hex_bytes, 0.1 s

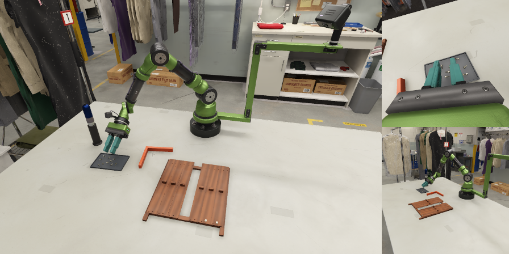R -373 627 753, -28 54 -80, -95 -1 32, 24. Camera 691, -1 56 83, 100 2 0

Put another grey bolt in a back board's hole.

7AA85381A7A8831839BEA
